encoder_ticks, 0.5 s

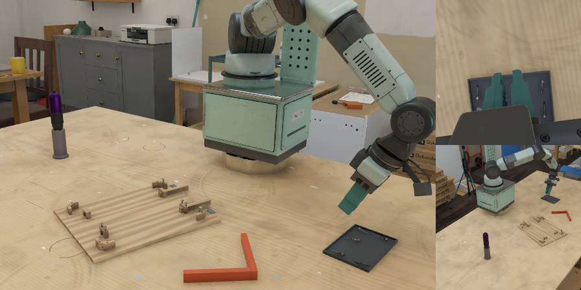R joints -44 68 31 79 139 -72 1, 267 377 82, -2 -44 -90, -100 5 -1, 12. Camera 1094 614 485, -78 -53 -33, -57 82 2
1549,2816,2396,2942,3631,1234,2063,12

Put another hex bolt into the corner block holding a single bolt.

1481,2921,2381,2778,3619,1135,2015,12
